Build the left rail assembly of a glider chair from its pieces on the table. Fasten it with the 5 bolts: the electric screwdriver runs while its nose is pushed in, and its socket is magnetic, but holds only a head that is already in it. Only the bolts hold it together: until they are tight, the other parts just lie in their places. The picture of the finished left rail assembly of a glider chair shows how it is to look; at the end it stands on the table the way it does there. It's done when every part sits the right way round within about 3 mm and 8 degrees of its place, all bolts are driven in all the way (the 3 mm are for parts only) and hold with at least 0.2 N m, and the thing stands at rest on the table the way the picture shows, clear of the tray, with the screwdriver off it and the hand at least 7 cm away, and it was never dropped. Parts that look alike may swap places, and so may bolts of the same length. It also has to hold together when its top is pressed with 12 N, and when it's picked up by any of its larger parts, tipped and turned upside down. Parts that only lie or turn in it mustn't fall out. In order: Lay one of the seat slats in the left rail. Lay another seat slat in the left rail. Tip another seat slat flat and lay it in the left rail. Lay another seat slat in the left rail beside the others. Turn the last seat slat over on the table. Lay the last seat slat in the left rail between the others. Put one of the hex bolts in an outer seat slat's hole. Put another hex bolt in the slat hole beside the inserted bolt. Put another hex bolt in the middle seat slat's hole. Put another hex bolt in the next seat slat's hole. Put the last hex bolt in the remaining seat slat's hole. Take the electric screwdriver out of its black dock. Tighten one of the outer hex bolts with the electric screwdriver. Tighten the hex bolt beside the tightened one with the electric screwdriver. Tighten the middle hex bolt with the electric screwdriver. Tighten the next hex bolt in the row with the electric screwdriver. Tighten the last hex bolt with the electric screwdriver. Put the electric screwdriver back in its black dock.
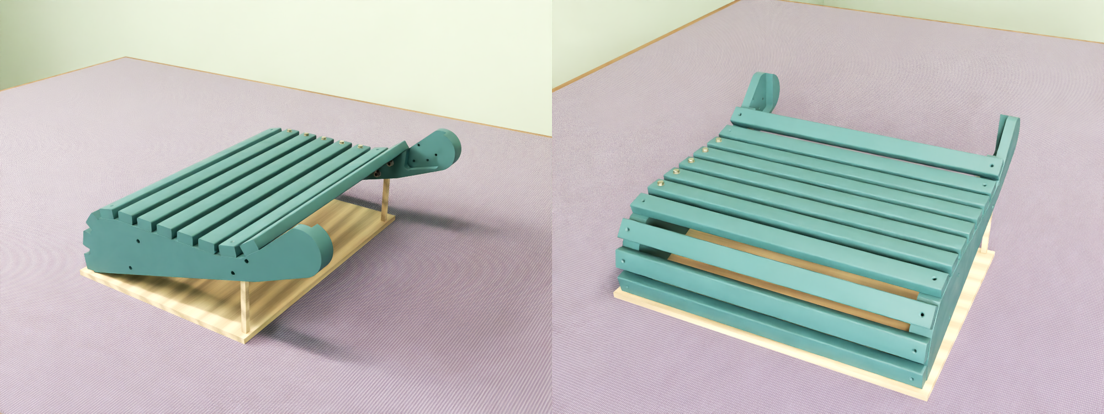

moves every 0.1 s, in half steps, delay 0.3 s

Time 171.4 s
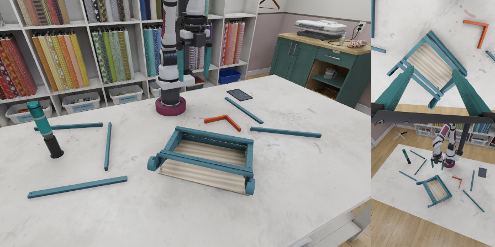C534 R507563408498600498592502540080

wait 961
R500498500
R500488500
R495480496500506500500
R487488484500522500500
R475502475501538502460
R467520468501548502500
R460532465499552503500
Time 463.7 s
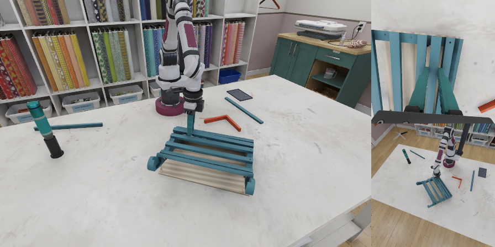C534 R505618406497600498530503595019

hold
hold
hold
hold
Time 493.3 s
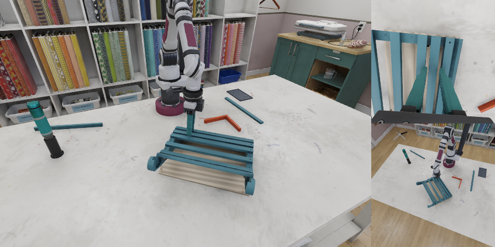C534 R505616406497600498530503595025

R413490474500552500500
R409496479498554501500
R406500483499556503500
R406502485499556503500
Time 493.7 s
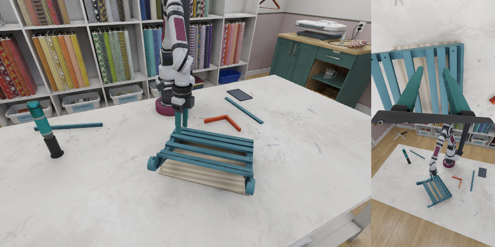C534 R495611402498600498552502586041

R403504489499554503500
R403506498499554503500
R403508505499556503500
R402512508499556503500
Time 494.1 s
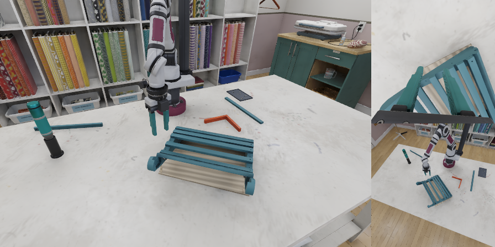C534 R475611398498600499581502558041

R402514512499554503500
R401514519499554503500
R404512525501556502500
R405512531501556502500
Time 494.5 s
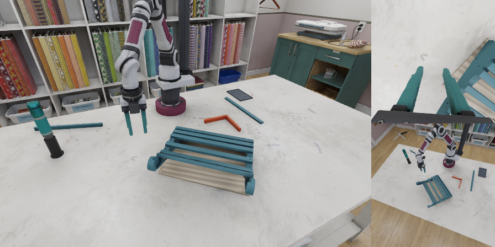C534 R454613398497600500598503521041

R406512537499554503500
R407514543499554503500
R409518547501554502500
R414520551501554502500
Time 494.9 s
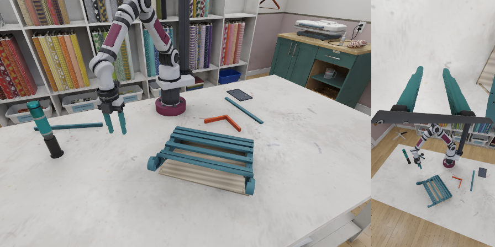C534 R434615403498600501598502480041

R417522556499554503500
R419524560499554503500
R421524563501554502500
R423524567501552502500
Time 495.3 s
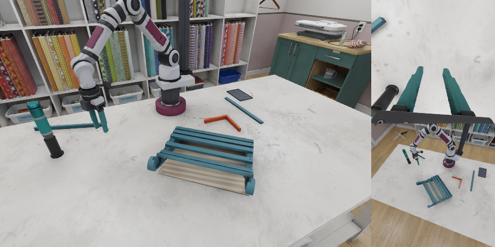C534 R414619412499600502583502444041

R424524571501552502500
R431526574501552502500
R440526574501548502500
R452522567501540502500
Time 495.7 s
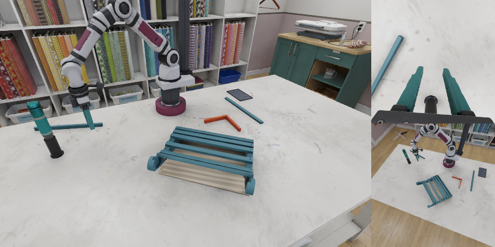C534 R397624426499600501554502416041

R463518554502532504500
R474514537502522504500
R485508522503514501500
R494504510
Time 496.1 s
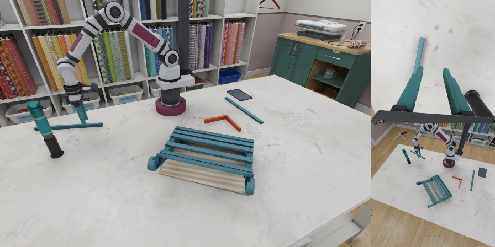C534 R384629441500600502523501403041

R499502503500502500500
hold
hold
hold
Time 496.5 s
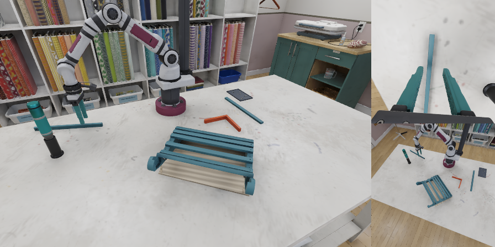C534 R380631446500600503511503401041

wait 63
R497500499
R490502499
R478504496
R460508494
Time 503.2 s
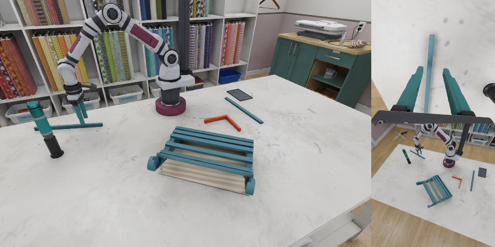C534 R380631446499600502511502401041

R446510493
R438514495
R441518496
R456520494
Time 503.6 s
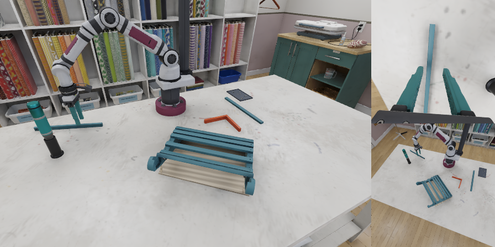C534 R374632445500600503511503401041

R469520494
R484518495
R495514496
R500506496
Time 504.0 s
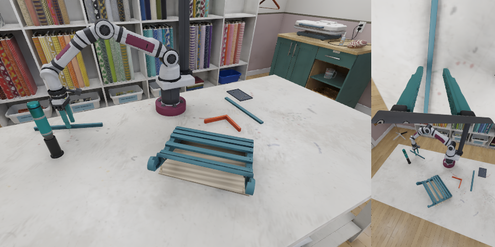C534 R363636444500600503511503401041

R501502493
R501498493
R501498493
R501498490
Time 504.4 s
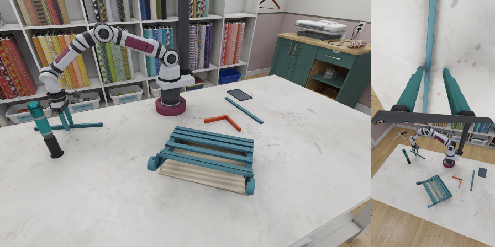C534 R362638443500600503511503401041

R502498487
R501498488
R500498491
R501498493
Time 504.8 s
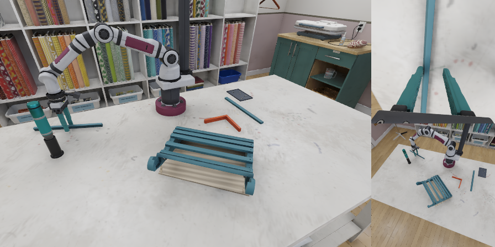C534 R362638441500600502511503401041

R502498495
hold
hold
hold
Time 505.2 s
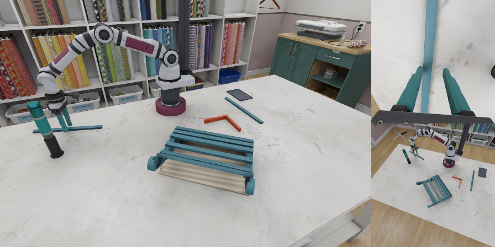C534 R362637439499600502511503401041

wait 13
R500496500
R500484500
R511474503
R535472510
R559478516
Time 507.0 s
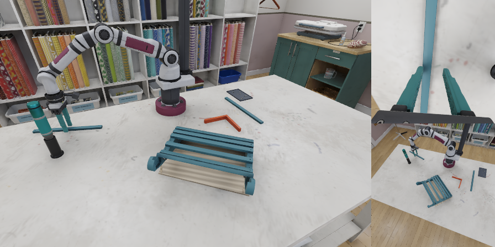C534 R362637439499600502511502401041

R570492521
R569502522
R554502516
R533500511
